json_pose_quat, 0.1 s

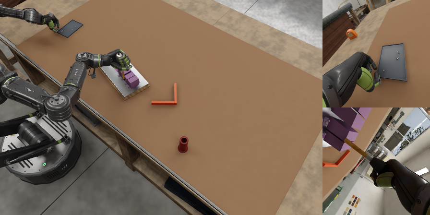R 496 -544 966, 17 -98 -7, 98 18 -7, 0, tips 36 66 101, 20 36 70, 6 35 70, -9 31 65, -22 30 62. L 543 172 779, 16 -14 -98, -79 -61 -4, 1, tips 18 -35 107, 18 -58 108, 6 -43 74, -10 -41 66, -22 -39 59. Base. Camera -36 -1171 1863, 42 35 -84, 64 -77 0
{"right": {"position": [0.496, -0.544, 0.966], "rotation": [0.507, 0.450, 0.576, -0.458], "gripper": 0.000, "thumb": [0.036, 0.066, 0.101], "index": [0.020, 0.036, 0.070], "middle": [0.006, 0.035, 0.070], "ring": [-0.009, 0.031, 0.065], "little": [-0.022, 0.030, 0.062]}, "left": {"position": [0.543, 0.172, 0.779], "rotation": [0.028, 0.891, -0.441, 0.104], "gripper": 0.001, "thumb": [0.018, -0.035, 0.107], "index": [0.018, -0.058, 0.108], "middle": [0.006, -0.043, 0.074], "ring": [-0.010, -0.041, 0.066], "little": [-0.022, -0.039, 0.059]}, "base": [0.000, 0.000, 0.000]}

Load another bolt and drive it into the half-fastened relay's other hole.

{"right": {"position": [0.496, -0.544, 0.967], "rotation": [0.505, 0.451, 0.577, -0.456], "thumb": [0.035, 0.069, 0.099], "index": [0.022, 0.043, 0.055], "middle": [0.005, 0.043, 0.059], "ring": [-0.011, 0.042, 0.055], "little": [-0.020, 0.040, 0.051]}, "left": {"position": [0.544, 0.172, 0.779], "rotation": [0.027, 0.896, -0.431, 0.104], "index": [0.018, -0.059, 0.108], "little": [-0.021, -0.039, 0.059]}}
